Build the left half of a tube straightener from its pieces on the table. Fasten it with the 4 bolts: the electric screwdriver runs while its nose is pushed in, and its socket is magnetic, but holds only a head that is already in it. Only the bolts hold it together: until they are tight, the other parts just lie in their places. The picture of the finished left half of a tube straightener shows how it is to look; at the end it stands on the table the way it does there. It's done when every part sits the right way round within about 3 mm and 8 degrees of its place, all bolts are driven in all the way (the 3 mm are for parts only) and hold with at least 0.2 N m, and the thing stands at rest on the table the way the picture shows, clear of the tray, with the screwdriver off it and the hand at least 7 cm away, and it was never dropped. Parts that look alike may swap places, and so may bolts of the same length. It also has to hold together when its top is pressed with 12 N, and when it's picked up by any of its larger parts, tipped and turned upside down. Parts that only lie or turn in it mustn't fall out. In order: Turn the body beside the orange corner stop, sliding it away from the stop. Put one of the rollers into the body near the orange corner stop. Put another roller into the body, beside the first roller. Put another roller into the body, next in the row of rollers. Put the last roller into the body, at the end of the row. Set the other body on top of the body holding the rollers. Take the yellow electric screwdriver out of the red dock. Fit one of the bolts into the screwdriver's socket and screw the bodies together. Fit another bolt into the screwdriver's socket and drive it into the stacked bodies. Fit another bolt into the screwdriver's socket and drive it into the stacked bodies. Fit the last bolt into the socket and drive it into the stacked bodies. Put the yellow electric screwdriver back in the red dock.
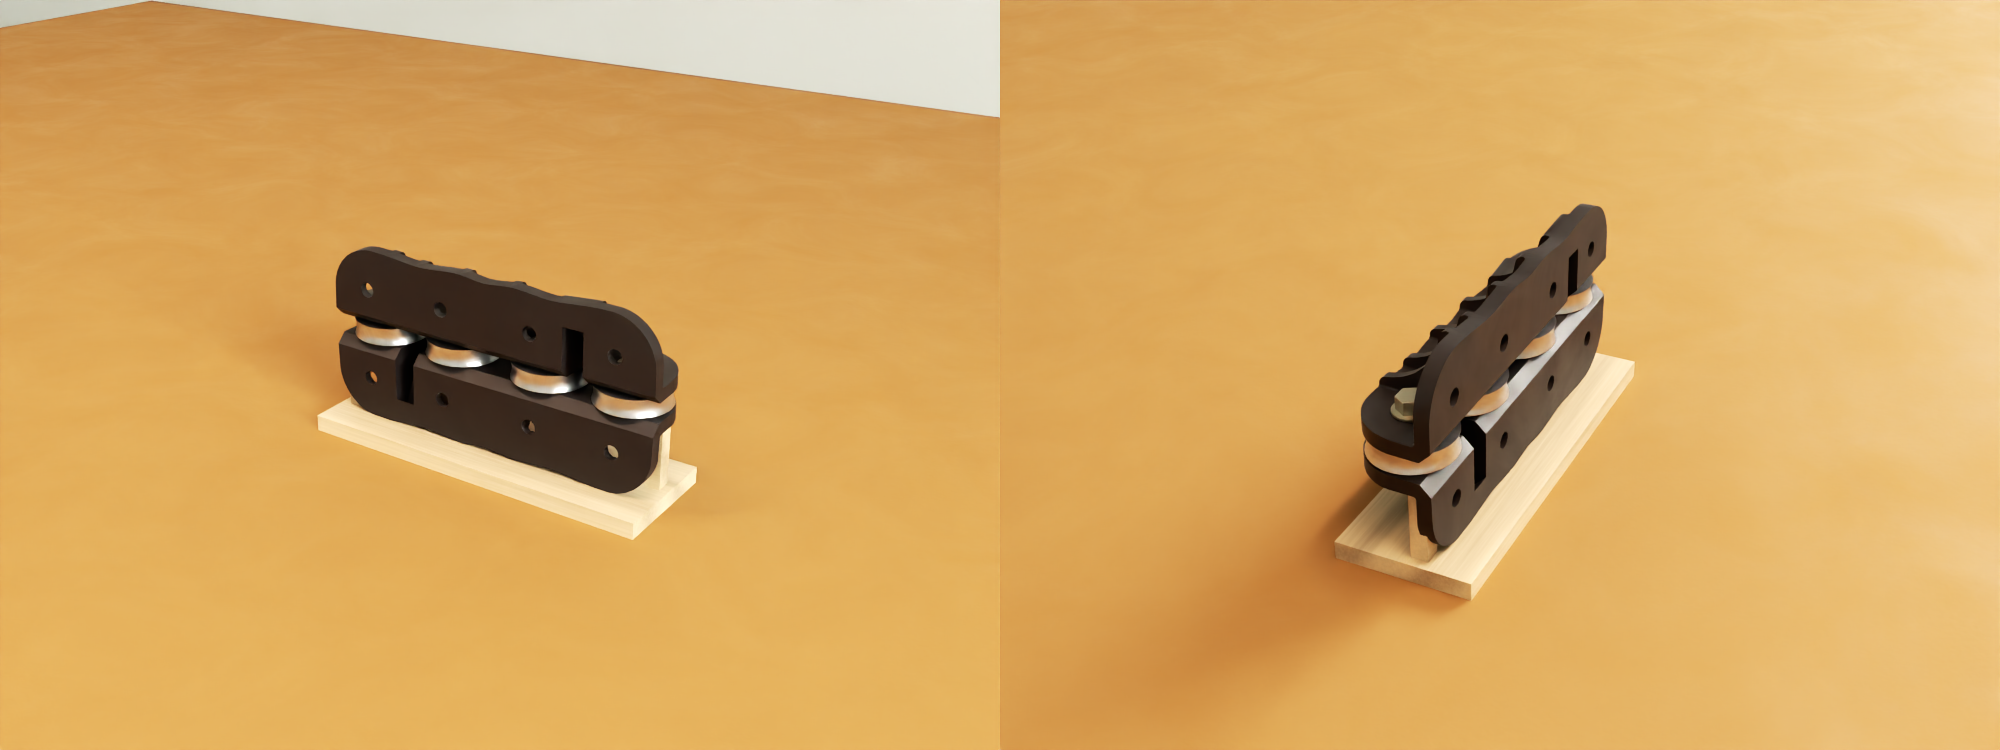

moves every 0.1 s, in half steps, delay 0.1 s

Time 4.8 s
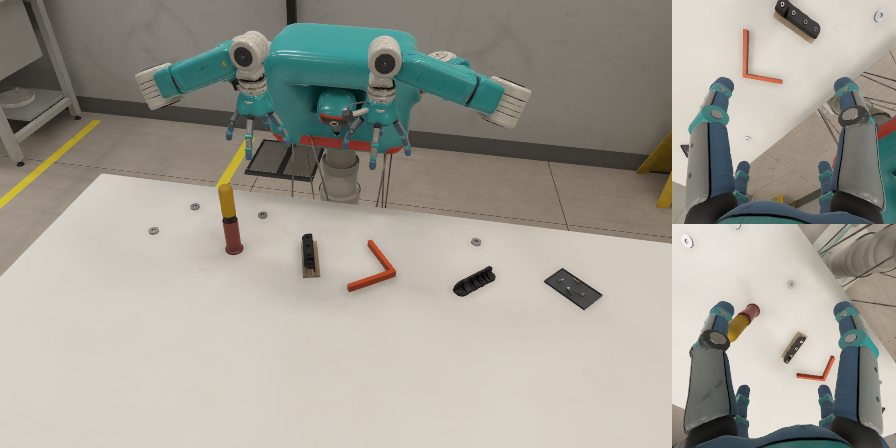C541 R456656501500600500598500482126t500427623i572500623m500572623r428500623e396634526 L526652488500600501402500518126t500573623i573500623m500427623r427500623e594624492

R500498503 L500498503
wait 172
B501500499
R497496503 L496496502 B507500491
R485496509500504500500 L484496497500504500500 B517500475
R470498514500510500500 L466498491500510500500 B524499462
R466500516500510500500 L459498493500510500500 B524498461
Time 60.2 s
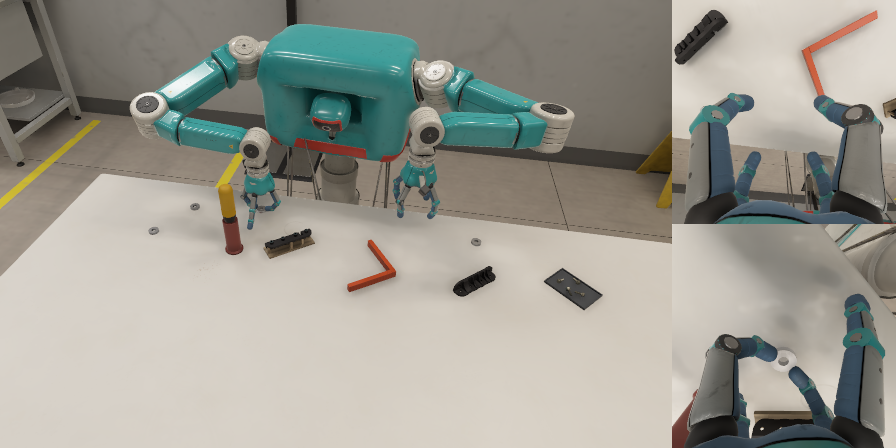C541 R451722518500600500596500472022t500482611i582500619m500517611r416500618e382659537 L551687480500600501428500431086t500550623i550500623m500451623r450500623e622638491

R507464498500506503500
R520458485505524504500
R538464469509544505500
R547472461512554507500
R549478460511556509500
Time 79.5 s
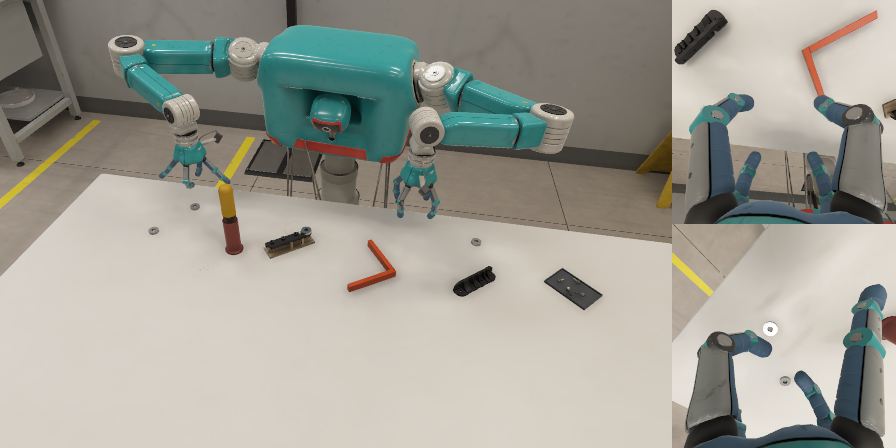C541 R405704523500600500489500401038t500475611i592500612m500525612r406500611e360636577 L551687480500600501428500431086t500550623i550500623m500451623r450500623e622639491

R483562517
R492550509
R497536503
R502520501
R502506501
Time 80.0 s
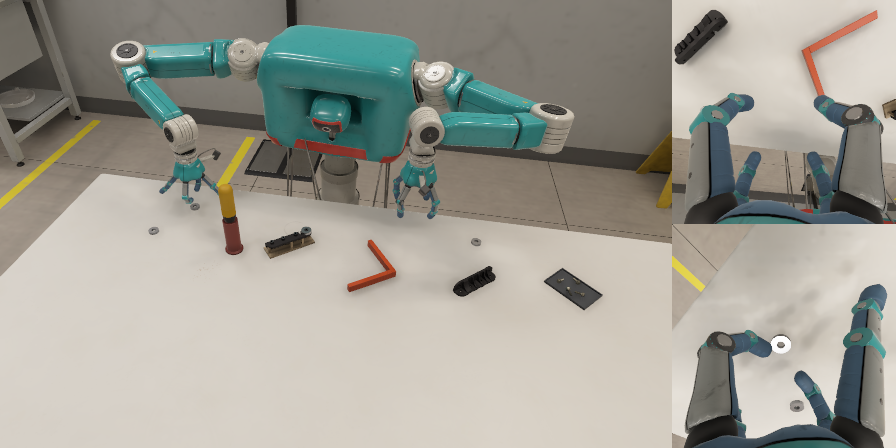C541 R402719526500600500489500401038t500475611i592500612m500525612r406500611e359642580 L551687480500600501428500431086t500550623i550500623m500451623r450500623e622639491

hold
hold
hold
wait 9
R499502502
R499506502
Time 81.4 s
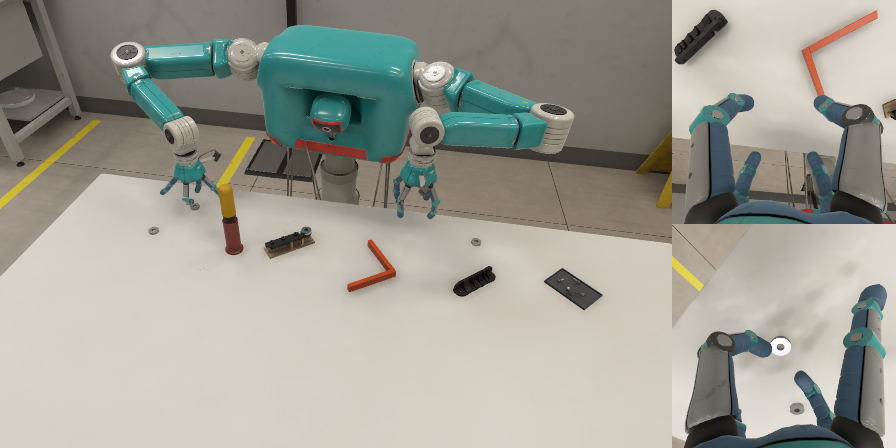C541 R402719526500600500489500401038t500475611i592500612m500525612r406500611e359642580 L551687480500600501428500431086t500550623i550500623m500451623r450500623e622639491

R499508502
R499508502
R499508502
R499508502
R499508502
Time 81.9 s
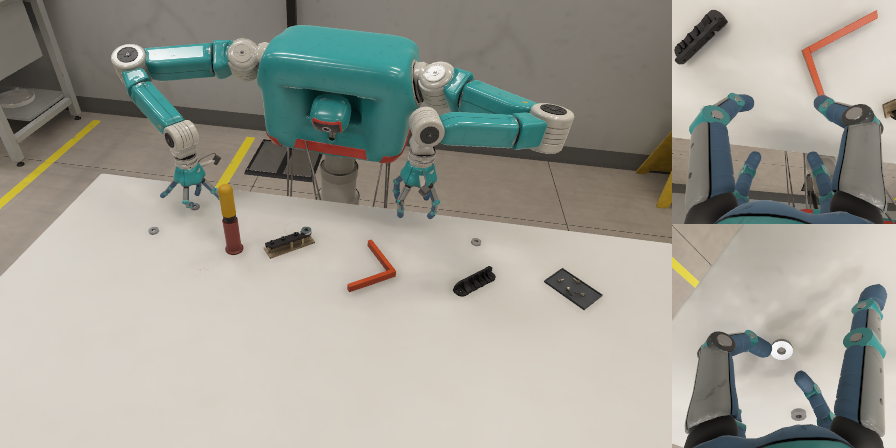C541 R401722526500600500489500401038t500475611i592500612m500525612r406500611e359644580 L551687480500600501428500431086t500550623i550500623m500451623r450500623e622639491

R499506502
R499506502
R497508500
R497508500
R499506502
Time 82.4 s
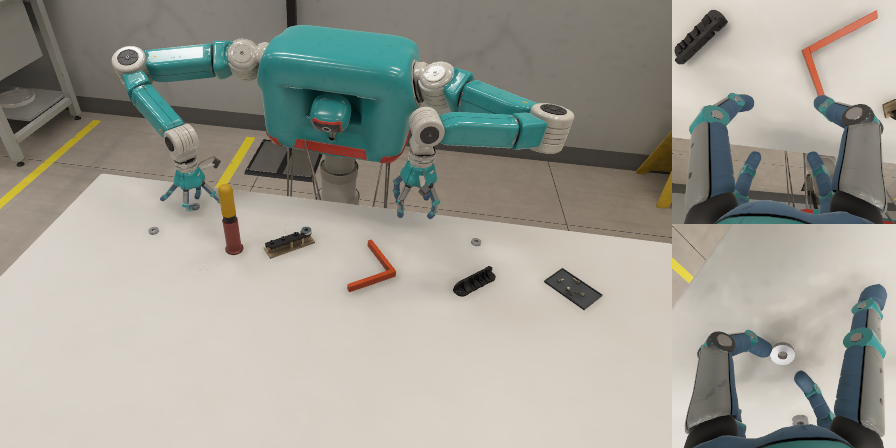C541 R401725526500600500489500401038t500475611i592500612m500525612r406500611e359645580 L551687480500600501428500431086t500550623i550500623m500451623r450500623e622639491

R499506502
R499508502
R500508503
R502506501
R500504500
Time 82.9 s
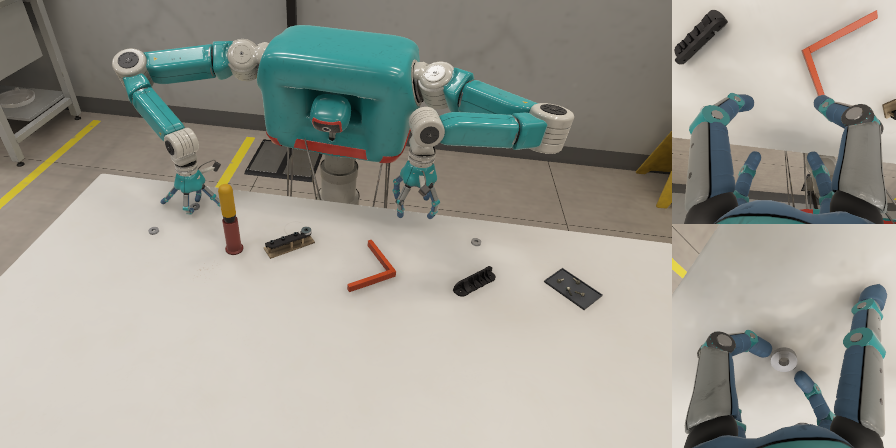C541 R400728527500600500489500401038t500475611i592500612m500525612r406500611e359647580 L551687480500600501428500431086t500550623i550500623m500451623r450500623e622639491

R500504500
R499502502
R500496503i504500496
Ri505500496
R500498500i505500495
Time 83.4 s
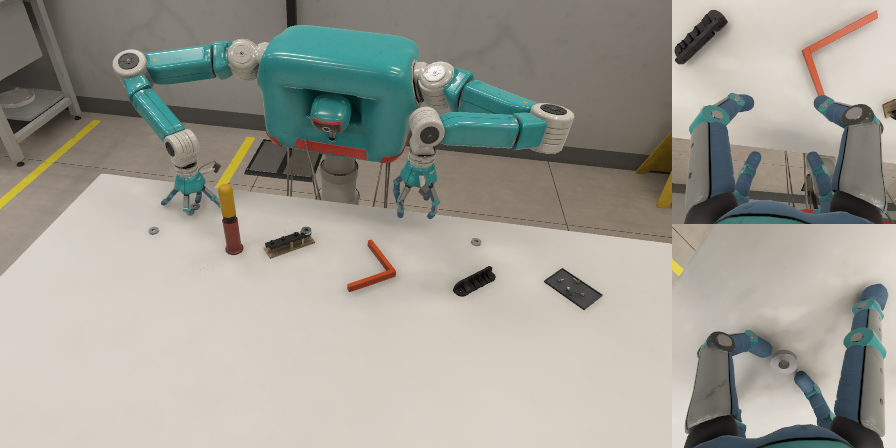C541 R400729527500600500489500401038t500475611i592500612m500525611r406500611e359648580 L551687480500600501428500431086t500550623i550500623m500451623r450500623e622639491

Ri503500498
Ri503500497
hold
Ri501500499m500501500
hold
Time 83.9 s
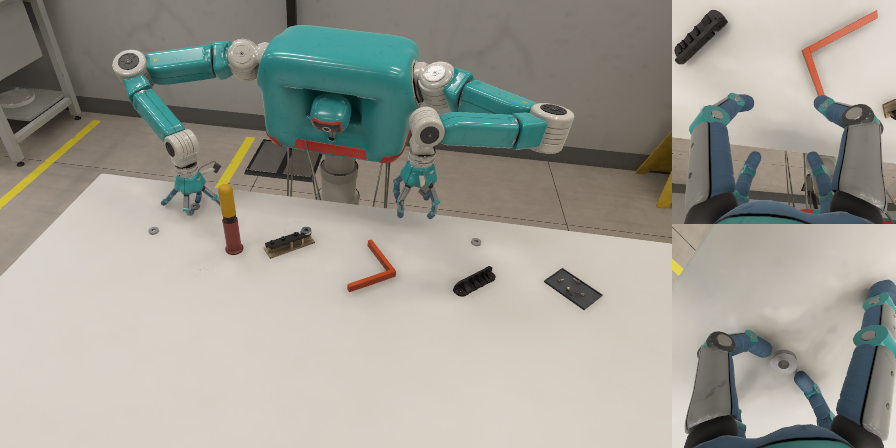C541 R400729526500600500489500401037t500475611i596500608m500525611r406500611e359648580 L551687480500600501428500431086t500550623i550500623m500451623r450500623e622639491

hold
Rr497500497
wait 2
R500496500t500499500
R499494502
R500492503t500505500m500495500
hold
R500494500
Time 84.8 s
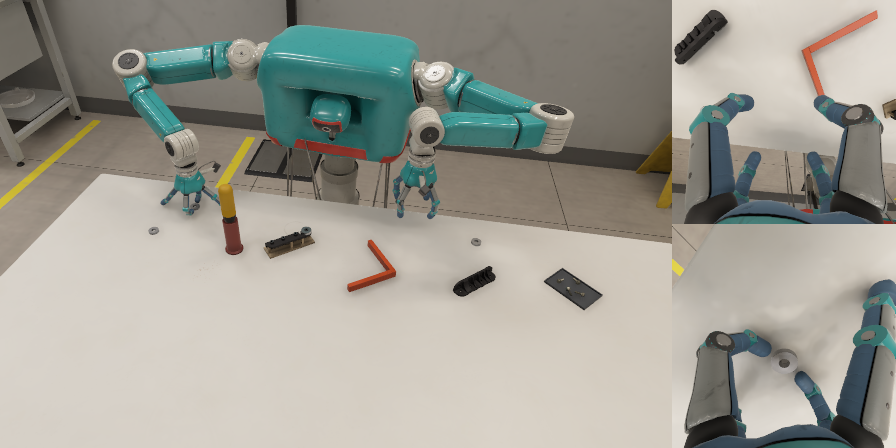C541 R400728527500600500489500401038t500475611i596500609m500525611r407500611e359647580 L551687480500600501428500431086t500550623i550500623m500451623r450500623e622639491

Rt500504500m500495500
Rm500495500
Rt500503500
Rt500499499m500499499
Rt500502498i497500502m500496497r499500499
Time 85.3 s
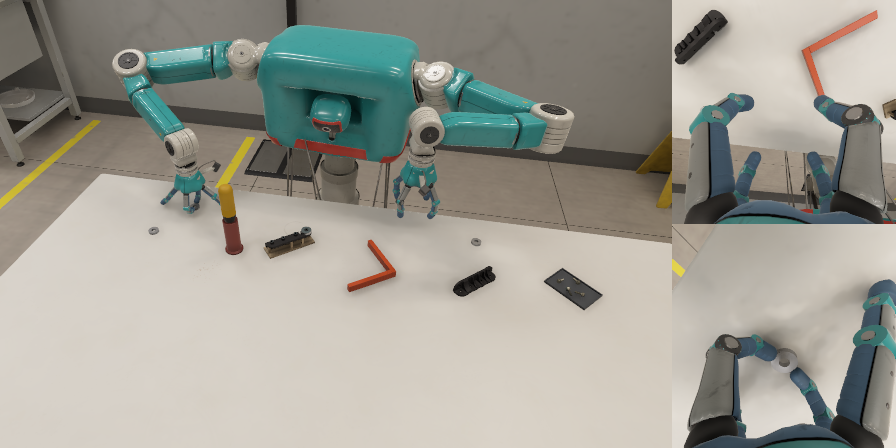C541 R400728526500600500489500401024t500481611i596500609m500518611r407500611e359647580 L551687480500600501428500431086t500550623i550500623m500451623r450500623e622639491

Ri495500504r501500501
Ri495500504m500496498r503500502
Ri495500504r503500502
Ri495500504r503500502
Ri494500504r505500503
Ri494500504r506500504
